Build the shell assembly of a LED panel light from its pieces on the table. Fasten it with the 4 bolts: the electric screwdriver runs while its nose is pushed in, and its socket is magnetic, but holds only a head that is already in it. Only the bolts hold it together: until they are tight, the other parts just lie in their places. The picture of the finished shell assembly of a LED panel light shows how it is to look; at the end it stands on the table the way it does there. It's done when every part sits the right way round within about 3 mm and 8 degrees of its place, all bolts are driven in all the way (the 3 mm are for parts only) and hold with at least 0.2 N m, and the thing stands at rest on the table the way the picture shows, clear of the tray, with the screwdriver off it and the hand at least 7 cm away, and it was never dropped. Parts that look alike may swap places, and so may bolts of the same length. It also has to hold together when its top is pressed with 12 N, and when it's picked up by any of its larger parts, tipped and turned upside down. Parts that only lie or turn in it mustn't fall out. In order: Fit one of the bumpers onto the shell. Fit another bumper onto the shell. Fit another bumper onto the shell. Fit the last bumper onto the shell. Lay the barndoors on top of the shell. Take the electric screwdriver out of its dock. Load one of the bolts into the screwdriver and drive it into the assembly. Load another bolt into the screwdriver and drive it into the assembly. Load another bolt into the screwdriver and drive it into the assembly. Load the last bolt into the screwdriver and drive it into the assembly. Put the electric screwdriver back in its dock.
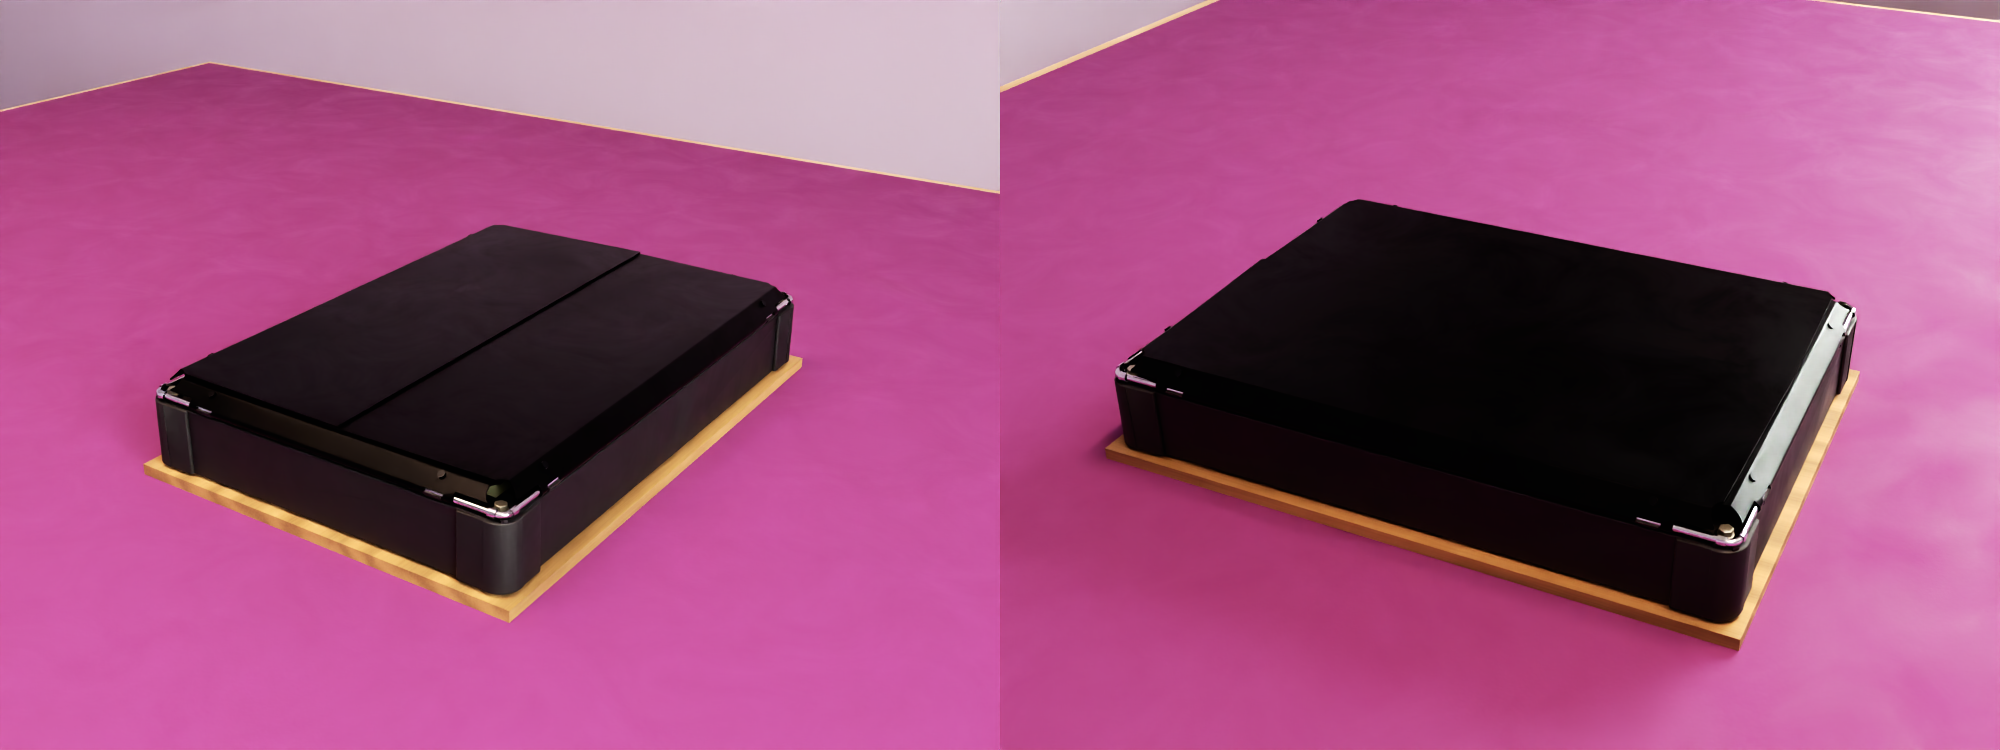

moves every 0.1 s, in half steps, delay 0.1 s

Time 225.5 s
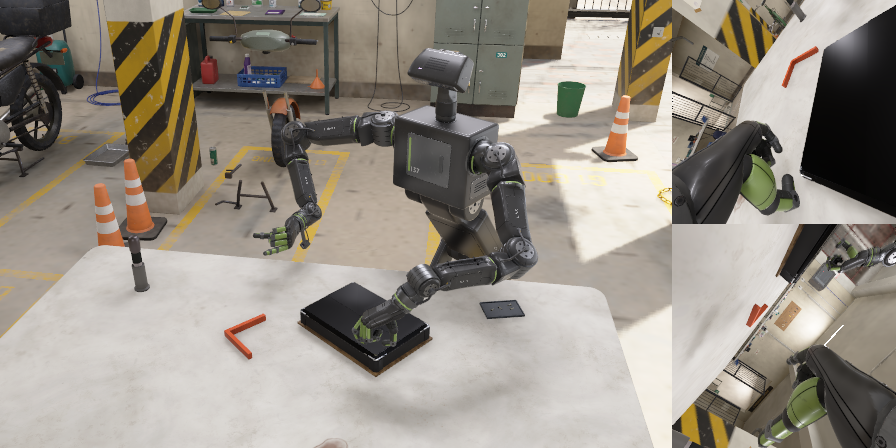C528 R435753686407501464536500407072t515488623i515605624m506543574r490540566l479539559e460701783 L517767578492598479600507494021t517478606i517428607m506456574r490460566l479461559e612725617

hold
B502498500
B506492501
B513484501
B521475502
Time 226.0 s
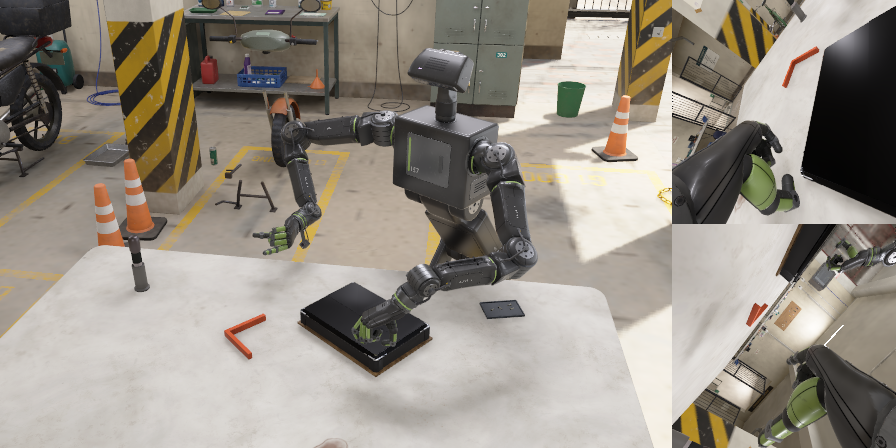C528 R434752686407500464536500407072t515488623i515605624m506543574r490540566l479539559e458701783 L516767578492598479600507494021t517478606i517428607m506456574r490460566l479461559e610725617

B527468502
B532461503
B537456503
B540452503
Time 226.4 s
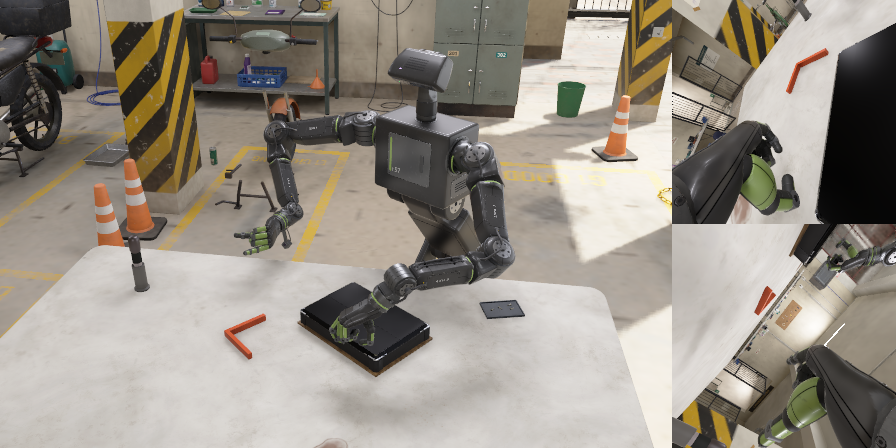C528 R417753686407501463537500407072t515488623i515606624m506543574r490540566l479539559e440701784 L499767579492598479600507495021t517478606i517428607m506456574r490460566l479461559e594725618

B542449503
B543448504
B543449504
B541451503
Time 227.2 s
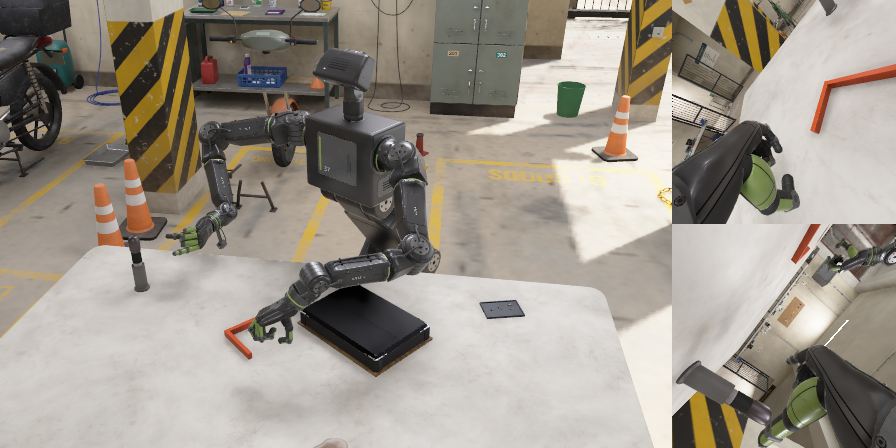C528 R363753687408501461539500408072t515488623i515606624m506543574r490540566l479539559e385701785 L448767581493598479600507497021t517478606i517428607m506456574r490460566l479461559e542725622

B517479501
B510488501
B504496500
hold
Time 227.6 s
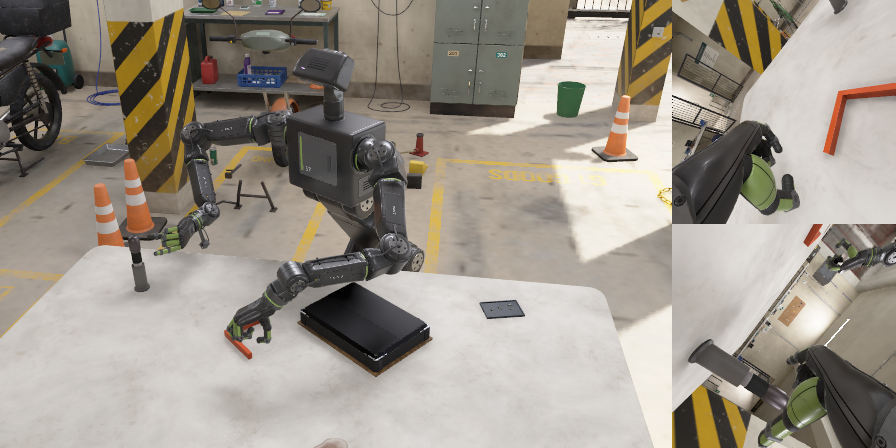C528 R351753687408501461539500408072t515488623i515605624m506543574r490540566l479539559e373701785 L436767582493598479600506497021t517478606i517428607m506456574r490460566l479461559e531725623

hold
R500498500
L496498502
hold
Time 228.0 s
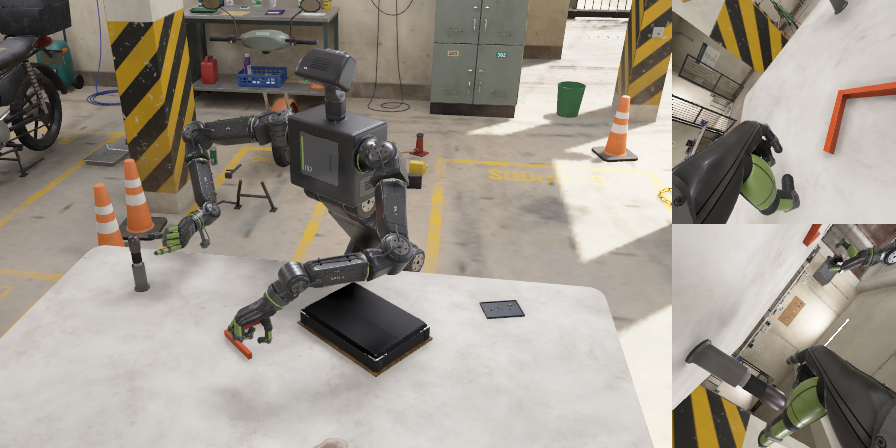C528 R352752687408501461539500408072t515488623i515606624m506543574r490540566l479539559e373701785 L437767581493598479600507497021t517478606i517428607m506456574r490460566l479461559e530725623

hold
hold
hold
hold
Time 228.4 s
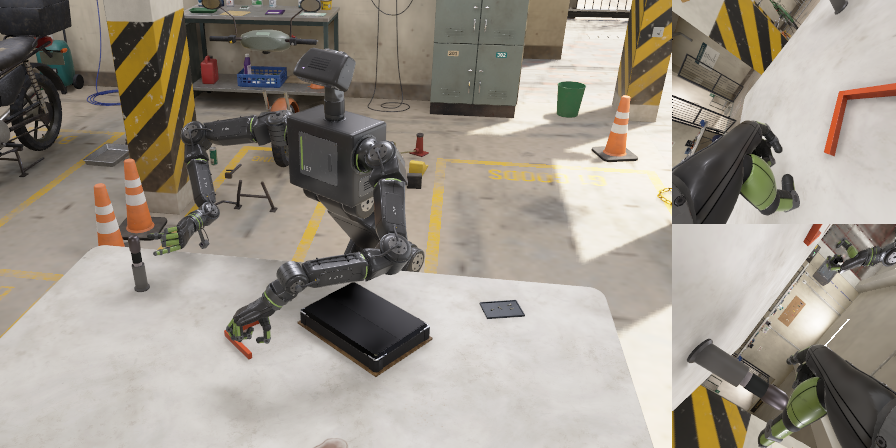C528 R351753687408501461539500408072t515488623i515606624m506543574r490540566l479539559e373701785 L436767581493598479600507497021t517478606i517428607m506456574r490460566l479461559e530725623

hold
Rm500500502
Ri502500500m499502515r500497507l500500502
Ri504500500m498519538r498504532l501497517
Ri505501500m498549546r496534552l498515542
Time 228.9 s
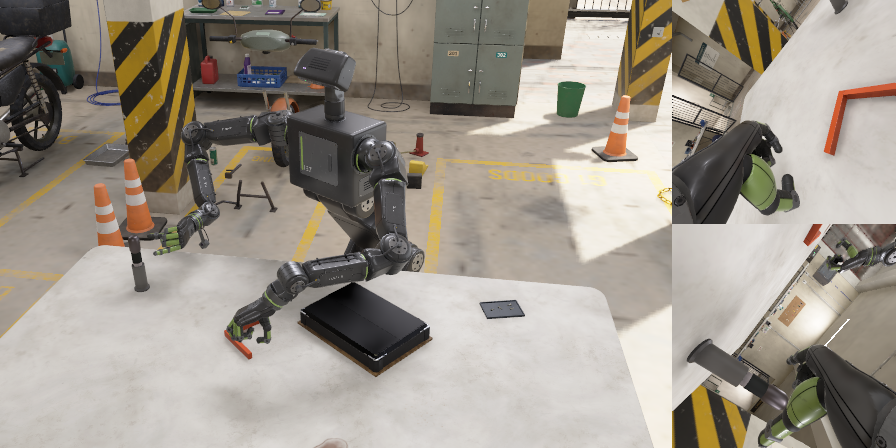C528 R351752687408501461539500408071t515488623i516605624m506543579r491539568l479539560e373701785 L436767581493598479600507497021t517478606i517428607m506456574r490460566l479461559e530725623

Rm499557531r500562544l493550544
Rm500537510r501554520l493562523
Rm500519500r498533502l494544500
Rr499514498l500518494
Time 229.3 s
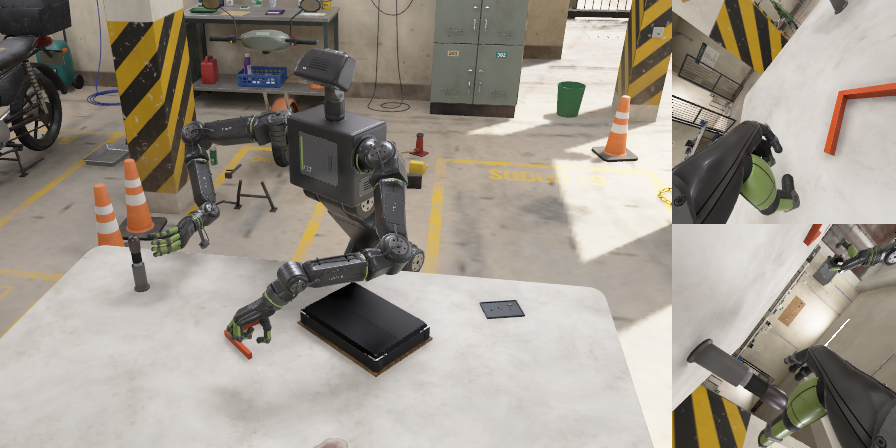C528 R351752687408501461539500408096t515488623i521604625m504599626r489593623l473584610e373701785 L436767581493598479600507497021t517478606i517428607m506456574r490460566l479461559e530725623

Rl500508496
hold
R497498498
R484498491
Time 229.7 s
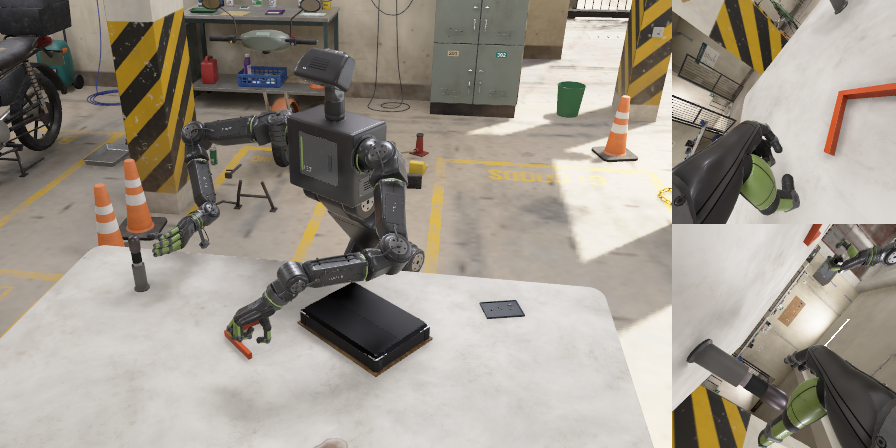C528 R351752687408501461539500408096t515488623i521604625m504606625r488607621l472603603e373701785 L436767581493598479600507497021t517478606i517428607m506456574r490460566l479461559e530725623

R469498486
R451498479
R440498474
R439498473499500502500
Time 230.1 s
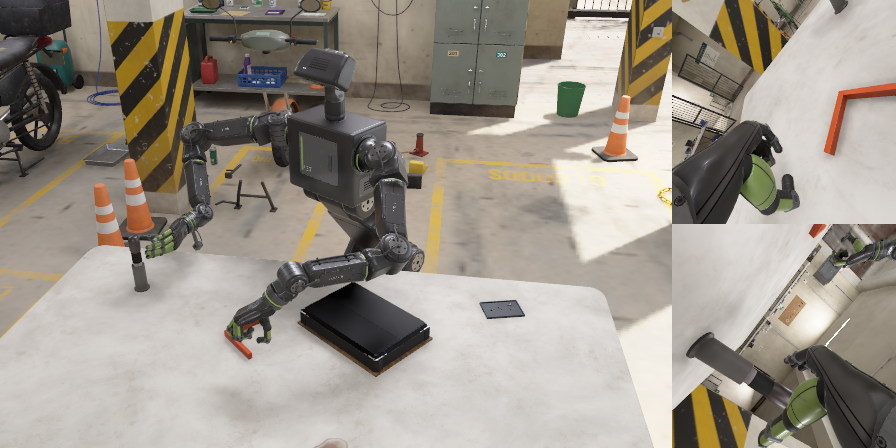C528 R344753684408501461539500408096t515488623i521604625m504606625r488607621l472604602e372701783 L436767581493598479600507497021t517478606i517428607m506456574r490460566l479461559e530725623

R444498476e494498469
R449498479
R456494482
R467496487
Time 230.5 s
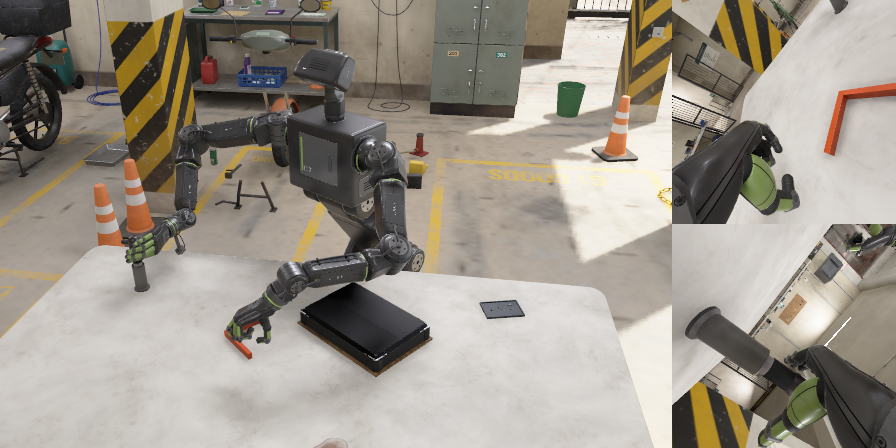C528 R331753678408500461539500408096t515488623i521604625m504606625r488607621l472604602e371701777 L436767581493598479600507497021t517478606i517428607m506456574r490460566l479461559e530725623

R477496491
R486498495
R494498498
hold
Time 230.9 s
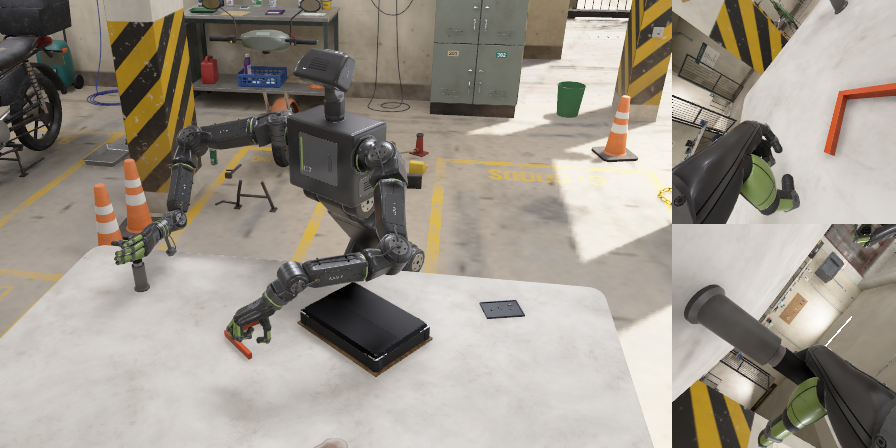C528 R325753676408500461539500408096t515488623i521604625m504606625r488607621l472604602e371701774 L436767581493598479600507497021t517478606i517428607m506456574r490460566l479461559e530725623

hold
hold
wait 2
Rt502506502i500488503m500496500
Rt508522504i500455495m500474497r499484502l501495503
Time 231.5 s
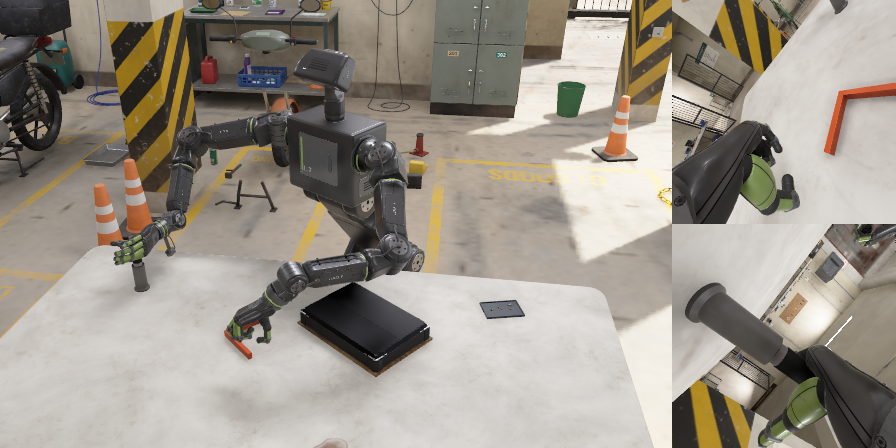C528 R325753676408500461539500408096t515488623i521603625m504606625r488607621l472604602e371701774 L436767581493598479600507497021t517478606i517428607m506456574r490460566l479461559e530725623

Rt516556495i500438467m501440472r501445488l503468507
Rt515562483i500457440m501443450r502433458l506438489
Rt509546480i500489449m501470449r502455442l506441457
Rt503520485i500503474m500493472r500489456l499471449
